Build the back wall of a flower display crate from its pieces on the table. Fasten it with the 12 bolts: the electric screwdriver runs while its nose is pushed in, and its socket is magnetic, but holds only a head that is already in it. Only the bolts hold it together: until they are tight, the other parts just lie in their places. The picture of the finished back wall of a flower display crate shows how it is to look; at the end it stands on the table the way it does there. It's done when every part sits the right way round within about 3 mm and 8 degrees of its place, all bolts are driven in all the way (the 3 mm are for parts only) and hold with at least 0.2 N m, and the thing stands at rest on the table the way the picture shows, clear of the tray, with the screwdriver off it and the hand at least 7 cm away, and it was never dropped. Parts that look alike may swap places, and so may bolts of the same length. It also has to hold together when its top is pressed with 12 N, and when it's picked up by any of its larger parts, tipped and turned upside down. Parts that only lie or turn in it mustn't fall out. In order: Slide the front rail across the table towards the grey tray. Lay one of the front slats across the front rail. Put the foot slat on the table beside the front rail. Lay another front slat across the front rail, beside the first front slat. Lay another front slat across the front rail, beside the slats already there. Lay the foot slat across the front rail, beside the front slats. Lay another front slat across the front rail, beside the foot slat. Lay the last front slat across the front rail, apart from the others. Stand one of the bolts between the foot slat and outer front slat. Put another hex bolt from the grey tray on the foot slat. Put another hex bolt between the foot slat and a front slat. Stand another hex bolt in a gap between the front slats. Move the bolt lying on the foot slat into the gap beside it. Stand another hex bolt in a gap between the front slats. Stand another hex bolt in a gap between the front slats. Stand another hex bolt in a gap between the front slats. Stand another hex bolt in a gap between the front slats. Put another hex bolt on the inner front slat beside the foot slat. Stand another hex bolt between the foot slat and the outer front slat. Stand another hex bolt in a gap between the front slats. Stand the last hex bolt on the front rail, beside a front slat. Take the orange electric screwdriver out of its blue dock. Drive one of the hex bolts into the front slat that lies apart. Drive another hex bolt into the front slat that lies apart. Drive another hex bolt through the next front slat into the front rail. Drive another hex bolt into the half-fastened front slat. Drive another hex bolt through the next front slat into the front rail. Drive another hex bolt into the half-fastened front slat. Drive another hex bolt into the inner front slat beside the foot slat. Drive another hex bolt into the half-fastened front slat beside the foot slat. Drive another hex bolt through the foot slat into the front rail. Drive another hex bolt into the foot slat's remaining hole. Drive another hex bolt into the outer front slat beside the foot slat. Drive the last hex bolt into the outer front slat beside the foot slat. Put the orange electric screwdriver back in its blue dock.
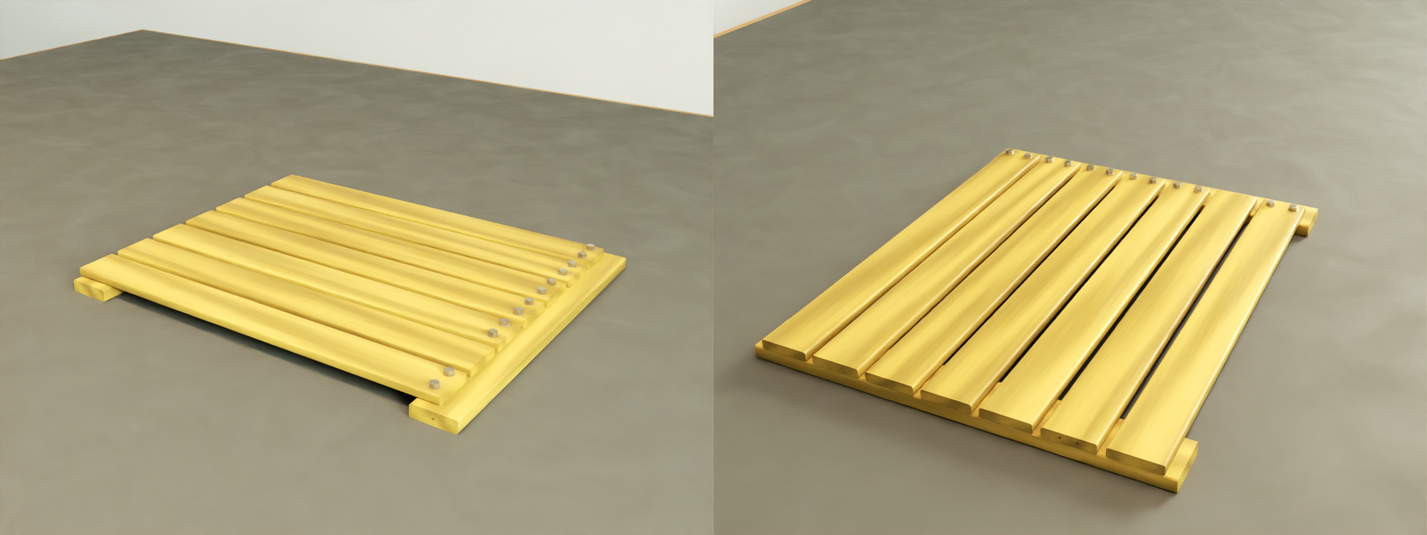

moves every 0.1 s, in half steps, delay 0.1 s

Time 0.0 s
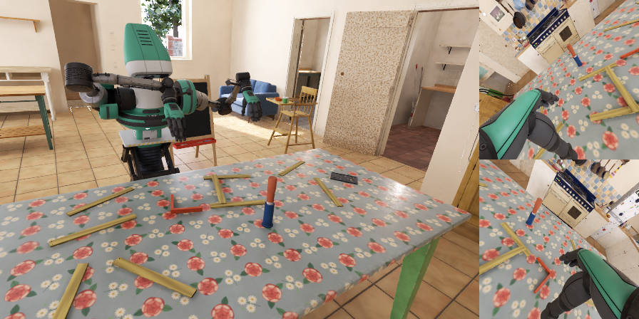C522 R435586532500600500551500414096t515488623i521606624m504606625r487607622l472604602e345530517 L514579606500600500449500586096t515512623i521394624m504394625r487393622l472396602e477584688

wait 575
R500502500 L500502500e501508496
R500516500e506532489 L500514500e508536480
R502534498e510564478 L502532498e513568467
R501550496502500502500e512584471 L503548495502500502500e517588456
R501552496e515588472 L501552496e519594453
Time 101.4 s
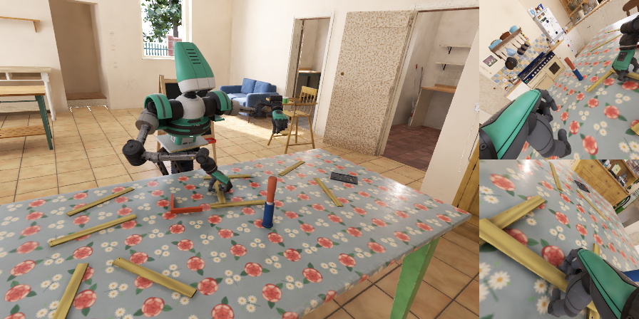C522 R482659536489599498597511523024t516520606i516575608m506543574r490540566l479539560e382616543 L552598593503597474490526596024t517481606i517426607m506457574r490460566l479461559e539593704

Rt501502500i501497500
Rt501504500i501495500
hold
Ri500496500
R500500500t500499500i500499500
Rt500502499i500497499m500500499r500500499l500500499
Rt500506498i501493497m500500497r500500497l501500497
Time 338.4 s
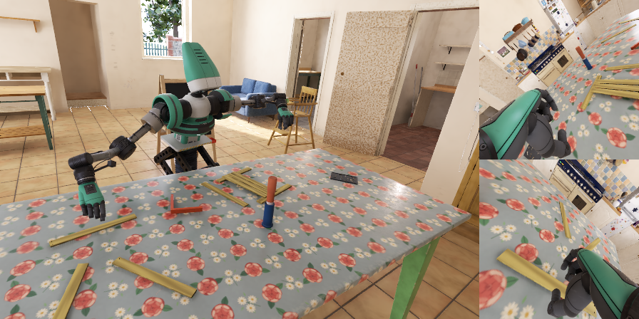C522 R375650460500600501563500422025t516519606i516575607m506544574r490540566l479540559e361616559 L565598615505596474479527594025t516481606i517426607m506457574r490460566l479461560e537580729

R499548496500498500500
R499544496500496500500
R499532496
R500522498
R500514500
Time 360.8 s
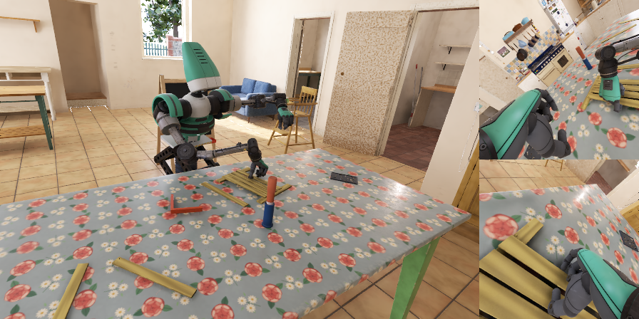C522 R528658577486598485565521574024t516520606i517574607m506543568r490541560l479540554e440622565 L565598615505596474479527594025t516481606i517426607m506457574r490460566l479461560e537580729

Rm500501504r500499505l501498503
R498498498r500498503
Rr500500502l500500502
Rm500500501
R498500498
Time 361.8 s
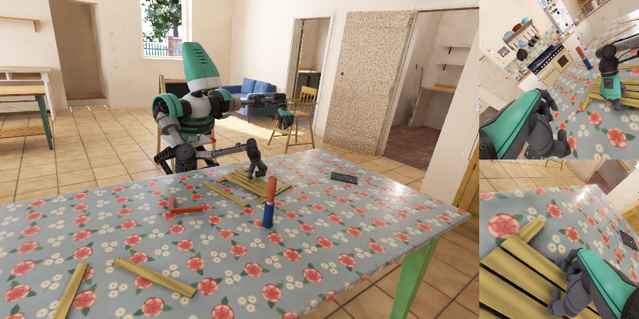C522 R526658576486598485565521574025t516519606i517574607m506544574r490540566l479539559e439622565 L565598615505596474479527594025t516481606i517426607m506457574r490460566l479461560e537580729

hold
R500500498
R502500500
R505500505i499500501
R506496507
R503492505
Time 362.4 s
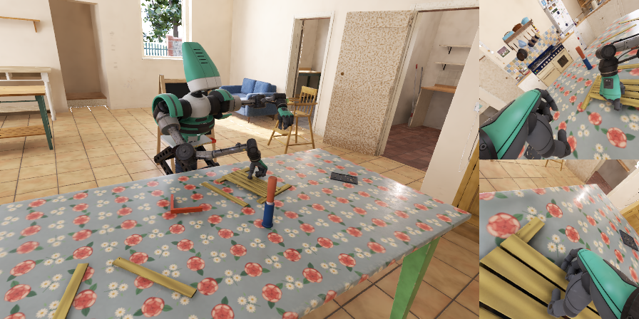C522 R527658576486598485564521574025t516519606i516574607m506544574r490540566l479539559e439622565 L565598615505596474479527594025t516481606i517426607m506457574r490460566l479461560e537580729

R500480502
R500466502i500500499
R500452502
R500444502
R500450502e507472484
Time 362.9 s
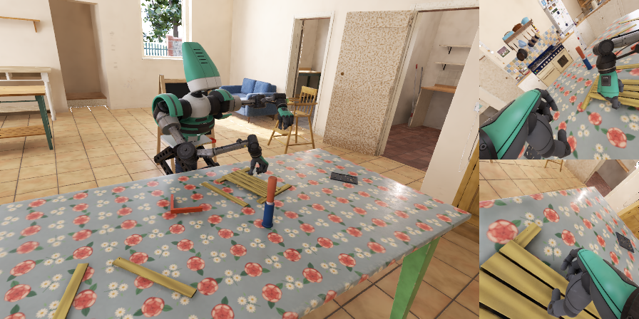C522 R527651577486598485565520574025t516519606i516575607m506544574r490540566l479539559e440620564 L565598615505596474479527594025t516481606i517426607m506457574r490460566l479461560e537580729

R500464500
R498480498e501482487
hold
R500498500
hold
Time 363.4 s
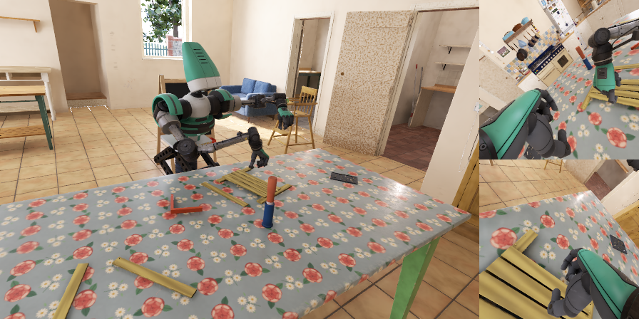C522 R527643576486598485565521574025t516519606i516575607m506544574r490540566l479539559e441615561 L565598615505596474479527594025t516481606i517426607m506457574r490460566l479461560e537580729

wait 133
R495500497
R488500490
R475502481502500498500
R462504467504500497500
R447504454505502497500
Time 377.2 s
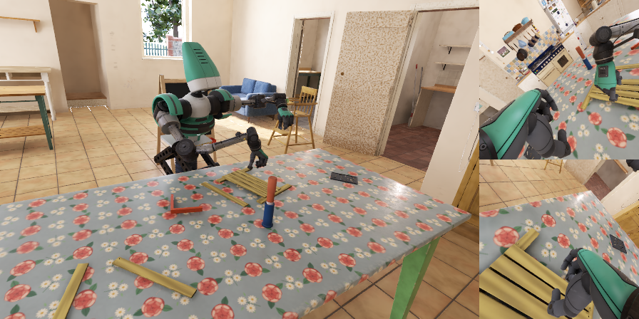C522 R525643575487598485565520574025t516519606i516575607m506544574r490540566l479539559e439616560 L565598615505596474479527594025t516481606i517426607m506457574r490460566l479461560e537580729

R435504442507502494500
R428506438507502494500
R425508434507500494500
R423508434507500494500
R421506433507502494500
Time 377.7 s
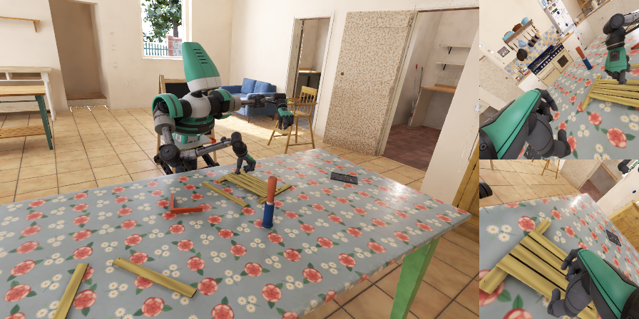C522 R508645560492599491566512574025t516519606i516575607m506544574r490540566l479539559e420621553 L565598615505596474479527594025t516481606i517426607m506457574r490460566l479461560e537580729

R423506434507502494500
R425506436507502494500
R433506443507500496500
R443506451505500497500
R457504462504502497500
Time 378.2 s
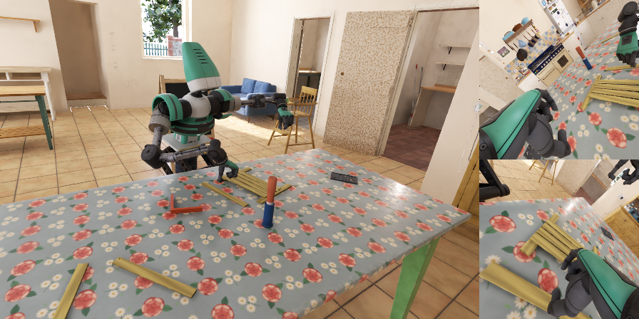C522 R488647543498600497568503573025t516519606i516575607m506544574r490540566l479539559e400622550 L564598615505596474479527594025t516481606i517426607m506457574r490460566l479461560e537580729

R472502475
R485500487502500500500
hold
R500500498
hold
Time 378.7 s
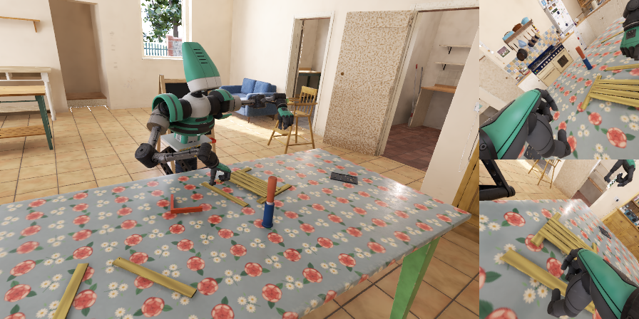C522 R481647537500600500568500573025t516519606i516575607m506544574r490540566l479539559e394621549 L565598615505596474478527594025t516481606i517426607m506457574r490460566l479461560e537580729

hold
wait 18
R500500500
R502508502
R506518501500498500500
R511532502
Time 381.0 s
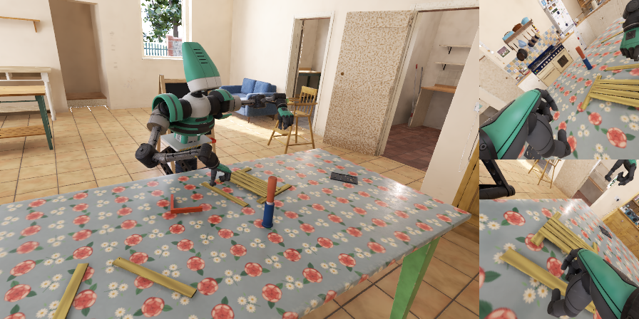C522 R482649537500600500568500573025t516519606i516575607m506544574r490540566l479539559e395621549 L565598615505596474479527594025t516481606i517426607m506457574r490460566l479461560e537580729

R513540503500498500500
R511544502500498500500
R508540500500498500500
R504530501
R502522502
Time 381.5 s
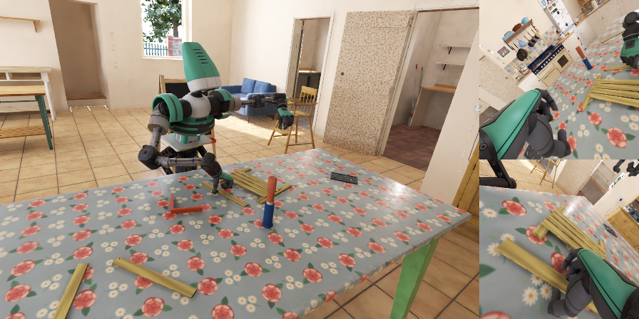C522 R485659537499600500567500574025t516519606i516575607m506544574r490540566l479539559e397624551 L565598615505596474479527594025t516481606i517426607m506457574r490460566l479461560e537580729

R500514500
R500508500
Ri500500501
hold
Rt500502500i500498501
Rt501504500i501496501
Rt501507500i501493501
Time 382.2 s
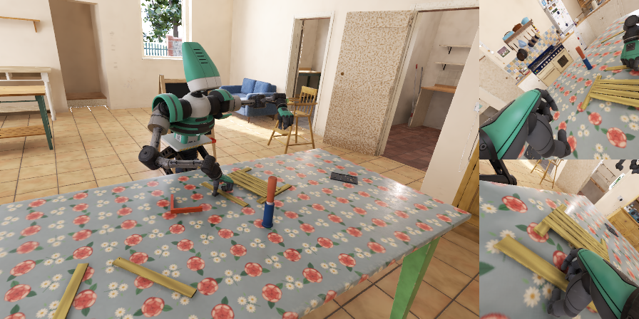C522 R485661537500600500567500575024t516520606i517574607m506544574r490540566l479539559e397625552 L565598615505596474479527594025t516481606i517426607m506457574r490460566l479461560e537580729

Rt501508500i500496501
Rt500502500i500496501
Rt500496500i500500501
Rt500498499i501497499m500500499r500500499
Rt500502499i501495499m500500497r500500497l500500498
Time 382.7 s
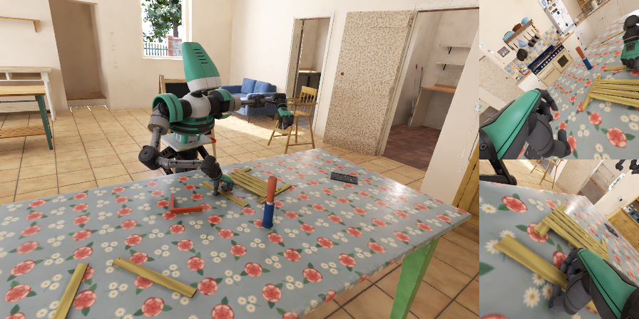C522 R485661537500600500567500575016t517526607i517569607m506544574r490540566l479539559e398625552 L565598616505596474479527594025t516481606i517426607m506457574r490460566l479461560e537580729

Rt500506498i501493498
Rt500505499m500500497r500500497l501500497
Rt501506499i501494499m500500497r500500497
Rm500500497l501501498
Rm500500497r500500497l500500498
